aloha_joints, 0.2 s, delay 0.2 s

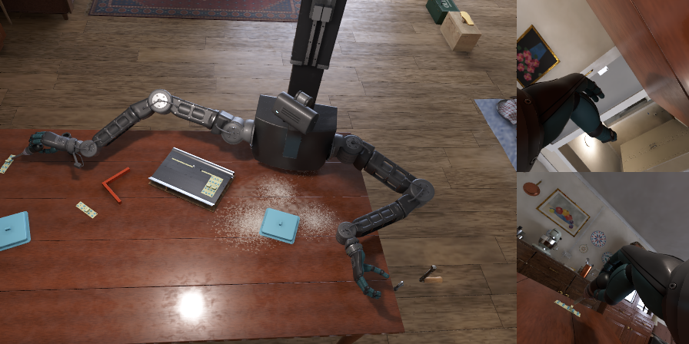R joints 32 108 -70 65 -3 -48 131, 250 -1040 132, 7 -85 -52, 6 -51 86, 27, tips 16 27 124, 21 69 125, 4 69 124, -12 66 122. L joints 80 67 -93 125 -10 -86 8, 577 390 114, 42 91 0, -91 42 0, 75, tips 15 -2 125, 21 -92 126, 4 -92 125, -12 -92 122. Torso joints 175. Base. Camera 1141 -77 1419, -60 -2 -80, -15 99 8
[1.399, 1.176, -1.618, 2.175, -0.181, -1.499, 0.132, 0.78, 0.015, -0.002, 0.125, 0.021, -0.092, 0.126, 0.004, -0.092, 0.125, -0.012, -0.092, 0.122, 0.563, 1.883, -1.229, 1.134, -0.048, -0.832, 2.281, 0.29, 0.016, 0.027, 0.124, 0.021, 0.069, 0.125, 0.004, 0.069, 0.124, -0.012, 0.066, 0.122, 0.175, 0.000, 0.000, 0.000]

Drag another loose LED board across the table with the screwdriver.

[1.398, 1.174, -1.618, 2.175, -0.181, -1.501, 0.133, 0.78, 0.015, -0.002, 0.125, 0.021, -0.092, 0.126, 0.004, -0.092, 0.125, -0.012, -0.092, 0.122, 0.566, 1.887, -1.219, 1.125, -0.047, -0.816, 2.270, 0.13, 0.020, 0.061, 0.110, 0.020, 0.044, 0.116, 0.005, 0.060, 0.120, -0.012, 0.066, 0.122, 0.175, 0.000, 0.000, 0.000]
